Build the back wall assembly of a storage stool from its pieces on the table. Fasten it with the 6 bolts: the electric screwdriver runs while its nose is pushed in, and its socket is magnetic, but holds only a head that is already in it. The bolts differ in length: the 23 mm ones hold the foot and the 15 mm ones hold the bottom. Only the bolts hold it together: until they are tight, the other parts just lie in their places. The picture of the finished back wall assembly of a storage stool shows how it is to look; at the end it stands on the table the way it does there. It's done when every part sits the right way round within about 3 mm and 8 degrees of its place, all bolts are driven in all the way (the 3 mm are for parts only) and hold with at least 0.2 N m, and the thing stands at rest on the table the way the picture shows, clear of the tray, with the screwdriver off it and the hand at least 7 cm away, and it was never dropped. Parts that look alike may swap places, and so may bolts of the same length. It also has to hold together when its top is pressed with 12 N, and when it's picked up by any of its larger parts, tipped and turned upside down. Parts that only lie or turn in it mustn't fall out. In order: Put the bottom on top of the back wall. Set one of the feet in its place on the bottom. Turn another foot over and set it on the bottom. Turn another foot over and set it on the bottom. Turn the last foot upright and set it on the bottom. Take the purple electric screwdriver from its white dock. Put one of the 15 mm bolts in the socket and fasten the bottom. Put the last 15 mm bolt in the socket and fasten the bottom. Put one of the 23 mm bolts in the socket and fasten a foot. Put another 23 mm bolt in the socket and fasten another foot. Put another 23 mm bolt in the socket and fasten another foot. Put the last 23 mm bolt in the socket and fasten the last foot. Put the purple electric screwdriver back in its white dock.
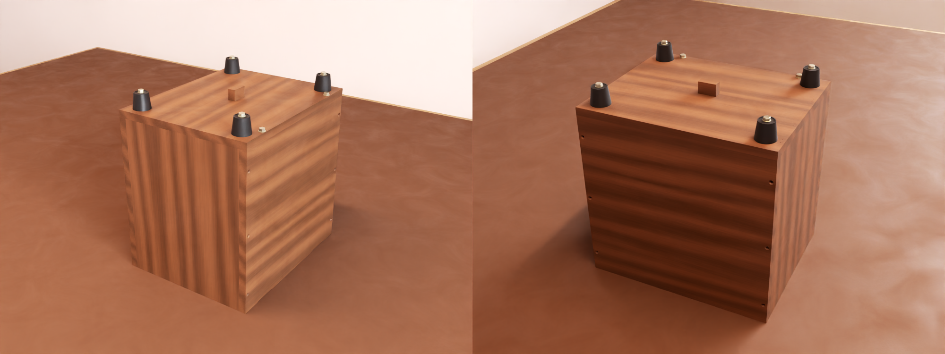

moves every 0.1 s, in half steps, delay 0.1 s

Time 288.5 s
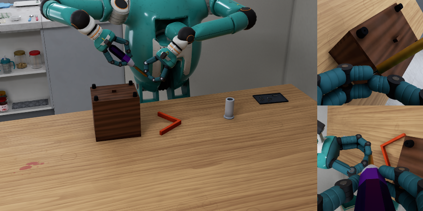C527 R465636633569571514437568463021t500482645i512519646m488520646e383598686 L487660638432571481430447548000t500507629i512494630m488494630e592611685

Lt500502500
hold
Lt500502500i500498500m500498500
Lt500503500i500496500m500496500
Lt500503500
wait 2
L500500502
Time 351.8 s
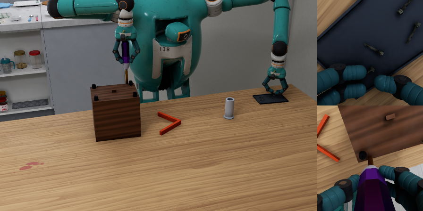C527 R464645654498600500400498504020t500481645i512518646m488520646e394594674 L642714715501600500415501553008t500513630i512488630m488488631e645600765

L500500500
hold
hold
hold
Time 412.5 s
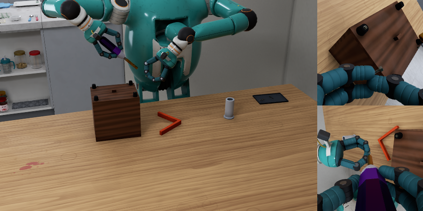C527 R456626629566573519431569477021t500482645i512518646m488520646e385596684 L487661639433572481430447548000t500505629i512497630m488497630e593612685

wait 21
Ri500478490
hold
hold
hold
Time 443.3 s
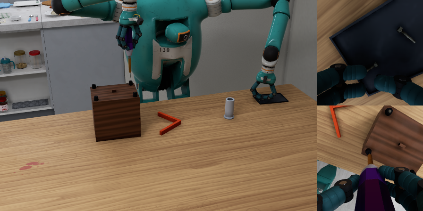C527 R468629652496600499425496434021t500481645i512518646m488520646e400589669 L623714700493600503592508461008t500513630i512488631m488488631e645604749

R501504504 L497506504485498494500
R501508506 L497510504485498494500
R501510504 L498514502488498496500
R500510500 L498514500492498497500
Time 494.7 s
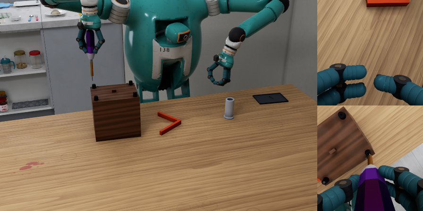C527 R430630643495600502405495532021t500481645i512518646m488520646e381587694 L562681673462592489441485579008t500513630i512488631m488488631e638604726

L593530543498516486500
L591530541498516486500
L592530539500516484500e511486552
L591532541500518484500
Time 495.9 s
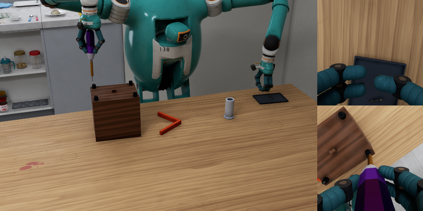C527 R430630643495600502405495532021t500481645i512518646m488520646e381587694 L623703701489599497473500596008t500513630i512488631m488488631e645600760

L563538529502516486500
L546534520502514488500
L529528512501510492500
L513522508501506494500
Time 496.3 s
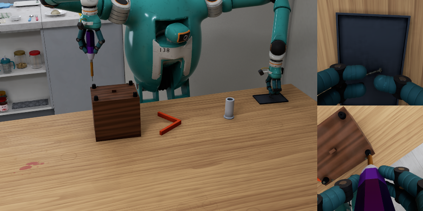C527 R430629643495600502405495532021t500481645i512518646m488520646e381587694 L637711707498600500485500599008t500513630i512488631m488488631e645601761

L506514503
L500506500500502500500
L500502500
hold
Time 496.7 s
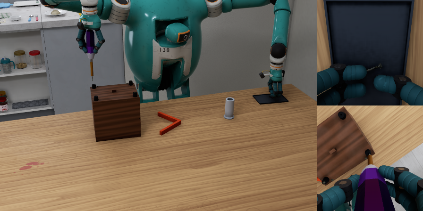C527 R430629643495600502405495532021t500481645i512518646m488520646e381587694 L639714708501600500488500599008t500513630i512488631m488488631e646603760

hold
hold
hold
hold
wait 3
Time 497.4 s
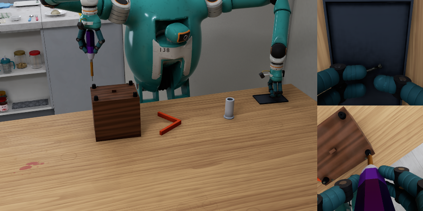C527 R430630643495600502405495532021t500481645i512518646m488520646e381587694 L639714708501600500488500599008t500513630i512488631m488488631e646603760

hold
hold
hold
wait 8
R502498500 L500502500500504500500
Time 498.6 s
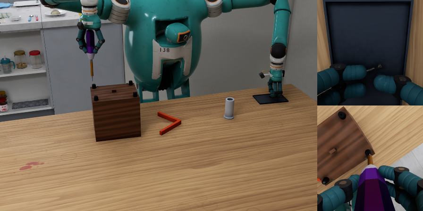C527 R430630643495600502405495532021t500481645i512518646m488520646e381587694 L639714708501600500488500599008t500513630i512488631m488488631e646603760

R506500501 L500506500500512500500
R506504501 L502510500500514500500
R504508501 L502514500500512500500
R502508502 L500514502
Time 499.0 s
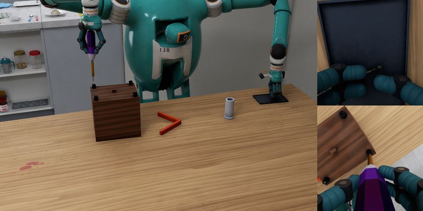C527 R431630643495600502405495532021t500481645i512518646m488520646e382587694 L639716708501600500496500600008t500513630i512488631m488488631e646603759

R500508502 L500512502500502500500
R500506500 L502508500t500495500i500505500m500505500
R500506500
R500504500t500526488 L500504500i500505500m500505500
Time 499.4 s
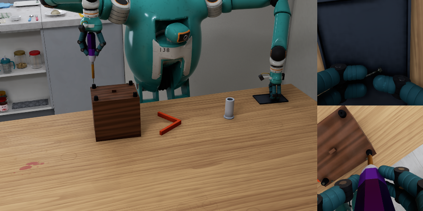C527 R431632644495600502405495532021t500481645i512518646m488520646e381587694 L639718708501600500498500600004t500511629i512490630m488490631e646605759

R500504500 Lt500496500i500505500m500505500
R500504500 Lt500501500i500501500m500501500
Lt500499499i500501499m500502499
R502500500 Lt500496498i500503499m500503499
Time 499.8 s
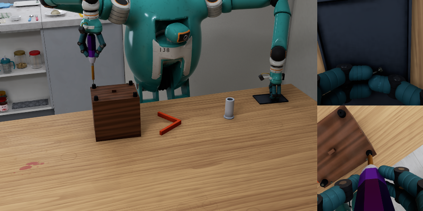C527 R430634644495600502405495532021t500481645i512518646m488520646e381587694 L639718708501600500498500600000t500507629i512494630m488495630e646605758

Li500503499m500503499
R500498502 Lt500496498
Lt500499500i500501500m500501500
R500498500 L500498500
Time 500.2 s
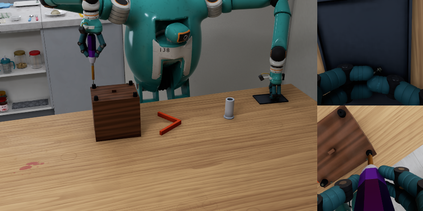C527 R430634644495600502405495532021t500481645i512518646m488520646e381587694 L639718708501600500498500600000t500505628i512495629m488496629e646605758

L500490500
L500484500
L500480498t500498499
L502484498
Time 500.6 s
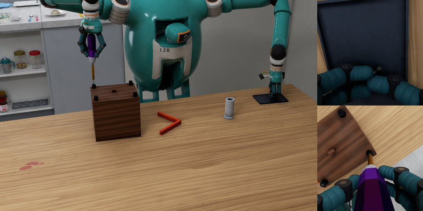C527 R431634644495600502405495532021t500481645i512518646m488520646e381587694 L639716708500600500498500600000t500506629i512495630m488496630e646604759

L500492500
Li500502499m500502499
hold
hold
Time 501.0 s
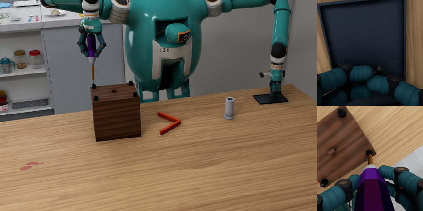C527 R431634644495600502405495532021t500481645i512518646m488520646e381587694 L639714708501600500498500600000t500505629i512495630m488496630e646603760

hold
hold
hold
hold
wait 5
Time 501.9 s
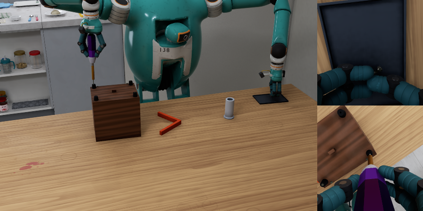C527 R431634644495600502405495532021t500481645i512518646m488520646e381587694 L639714708501600500498500600000t500505629i512496630m488496630e646603760

hold
R500500500
R500502500
R500506500
R500510500
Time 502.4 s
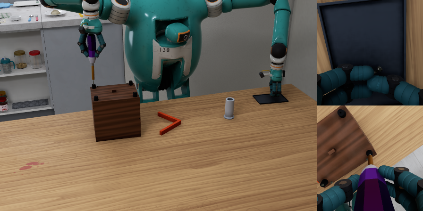C527 R431634644495600502405495532021t500481645i512518646m488520646e381587694 L639714708501600500498500600000t500505629i512496630m488496630e646603760

R500512500
R500514498t500526487
R500518498
R500512500
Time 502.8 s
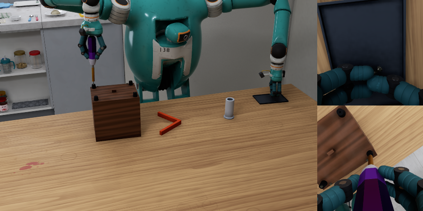C527 R431637643495600502405494532021t500481645i512518646m488520646e381588694 L639715708500600500498500600000t500505629i512496630m488496630e646603760

R500506502
R500508500
R500510500
R500512500 L500500500
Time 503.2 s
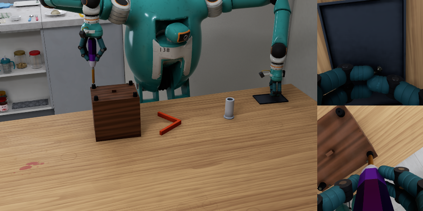C527 R431638643495600501405495532021t500481645i512518646m488520646e381588694 L639714708500600500498500600000t500505629i512496630m488496630e646603760

R500510500i500480492
R500508500
R500508500
hold
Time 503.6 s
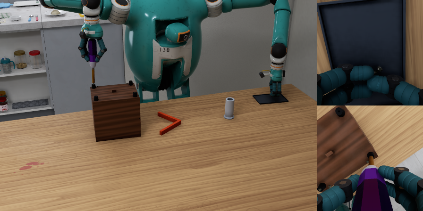C527 R431639643495600501405495532020t500481645i512518646m488520646e381588694 L639714708500600500498500600000t500505629i512496630m488496630e646603760

Rm500477491
R500508500
hold
R498508500
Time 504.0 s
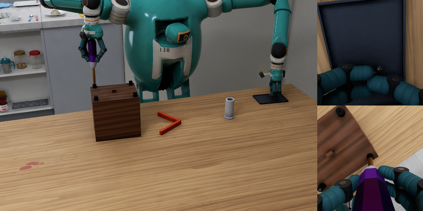C527 R431639643495600502405495532020t500481645i512518646m488520646e381588694 L639714708500600500498500600000t500505629i512496630m488496630e646603760

hold
R498508500
hold
hold
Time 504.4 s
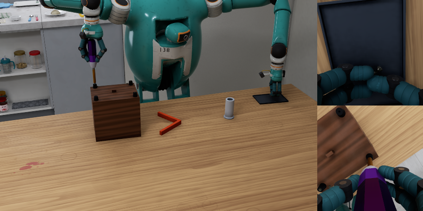C527 R431639643495600501405495532020t500481645i512518646m488520646e381588694 L639714708500600500498500600000t500505629i512496630m488496630e646603760

hold
hold
hold
hold
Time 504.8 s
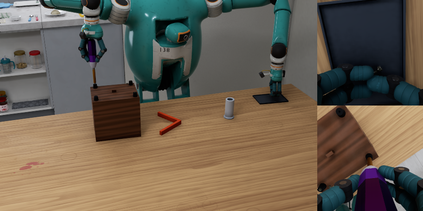C527 R431639643495600501405495532020t500481645i512518646m488520646e381588694 L639714708500600500498500600000t500505629i512496630m488496630e646603760

hold
hold
hold
hold
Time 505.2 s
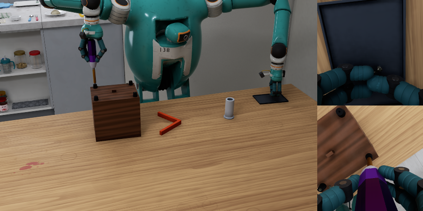C527 R431639643495600501405495532020t500481645i512518646m488520646e381588694 L639714708500600500498500600000t500505629i512496630m488496630e646603760

hold
hold
hold
hold
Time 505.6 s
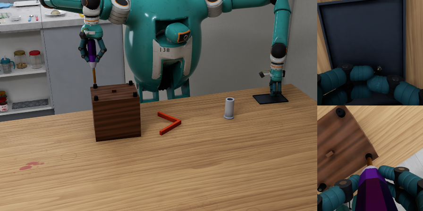C527 R431639643495600501405495532020t500481645i512518646m488520646e381588694 L639714708500600500498500600000t500505629i512496630m488496630e646603760

hold
hold
hold
hold
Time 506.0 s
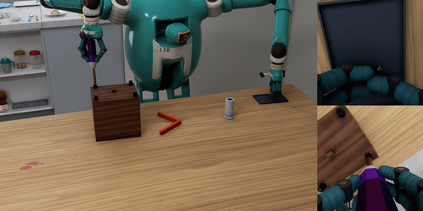C527 R431639643495600501405495532020t500481645i512518646m488520646e381588694 L639714708500600500498500600000t500505629i512496630m488496630e646603760

hold
hold
hold
R500504500
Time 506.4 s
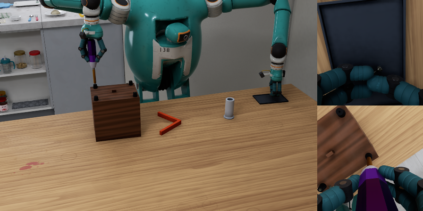C527 R431639643495600501405495532020t500481645i512518646m488520646e381588694 L639714708500600500498500600000t500505629i512496630m488496630e646603760

R498502500
R498498500
R498496502
R500496502
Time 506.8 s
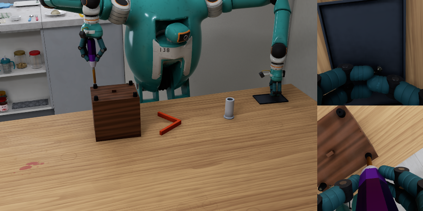C527 R431638643495600502405495532021t500481645i512518646m488520646e381588694 L639714708500600500498500600000t500505629i512496630m488496630e646603760

Ri500479491
hold
hold
hold
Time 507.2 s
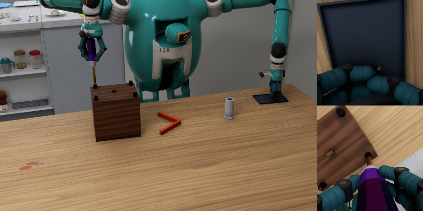C527 R431638643495600502405495532021t500481645i512518646m488520646e381588694 L639714708501600500498500600000t500505629i512496630m488496630e646603760

hold
hold
hold
hold
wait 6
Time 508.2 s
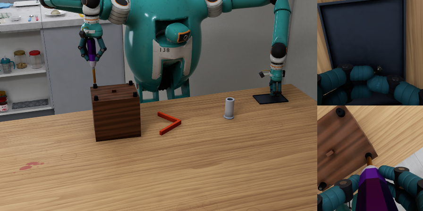C527 R431638643495600502405495532021t500481645i512518646m488520646e381588694 L639714708501600500498500600000t500505629i512496630m488496630e646603760

hold
R500496500
R502492500
R502492500e502492500
R500492500t500526488
hold
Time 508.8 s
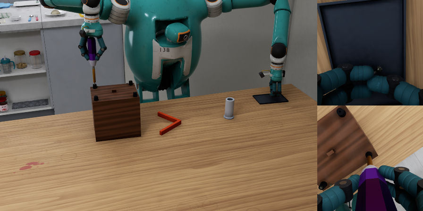C527 R431637643495600502405495532021t500481645i512518646m488520646e381587694 L639714708501600500498500600000t500505629i512496630m488496630e646603760

hold
hold
hold
hold
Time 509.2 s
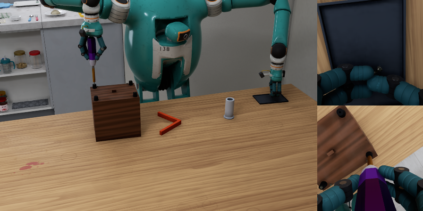C527 R431636643495600502405495532021t500481645i512518646m488520646e381587694 L639714708500600500498500600000t500505629i512496630m488496630e645603760

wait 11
R500500498
R498504498
R498506500
R500506502
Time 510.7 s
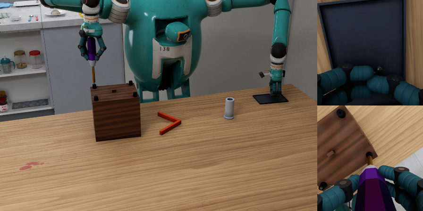C527 R431637643495600502405495532021t500481645i512518646m488520646e381587694 L639714708501600500498500600000t500505629i512496630m488496630e645603760

R500508502
R498510500
R498512500
R498512500
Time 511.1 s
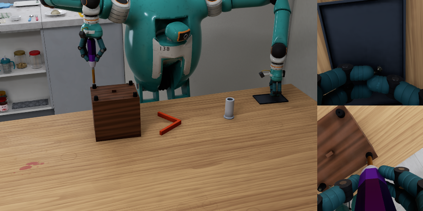C527 R430638643495600501405495532021t500481645i512518646m488520646e381587695 L639714708500600500498500600000t500505629i512496630m488496630e645603760

hold
R500510502
hold
hold
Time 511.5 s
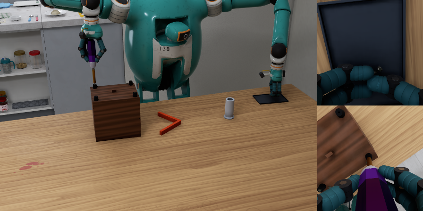C527 R431639643495600501405495532021t500481645i512518646m488520646e381587695 L639714708500600500498500600000t500505629i512496630m488496630e645603760

hold
hold
hold
R498510500
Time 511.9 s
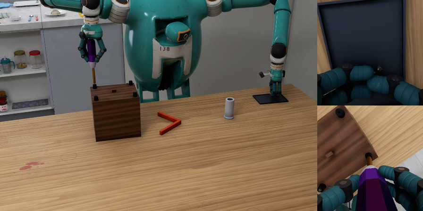C527 R431639643495600501405495532021t500481645i512518646m488520646e381587695 L639714708500600500498500600000t500505629i512496630m488496630e645603760

hold
hold
R500510500
hold
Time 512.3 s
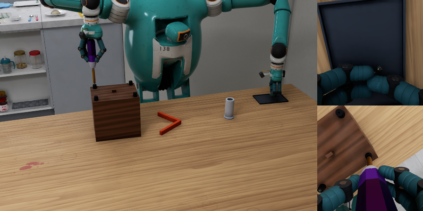C527 R431639643495600501405495532021t500481645i512518646m488520646e381587695 L639714708500600500498500600000t500505629i512496630m488496630e645603760

hold
hold
hold
hold
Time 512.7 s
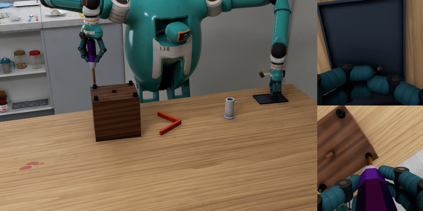C527 R431639643495600501405495532021t500481645i512518646m488520646e381587694 L639714708500600500498500600000t500505629i512496630m488496630e645603760

hold
hold
hold
hold
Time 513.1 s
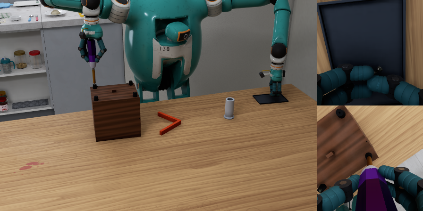C527 R431639643495600501405495532021t500481645i512518646m488520646e381587694 L639714708500600500498500600000t500505629i512496630m488496630e645603760

hold
hold
hold
hold
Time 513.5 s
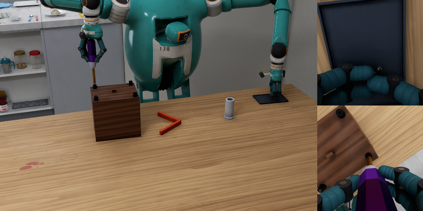C527 R431639643495600501405495532021t500481645i512518646m488520646e381587694 L639714708500600500498500600000t500505629i512496630m488496630e645603760

hold
hold
hold
R498506502
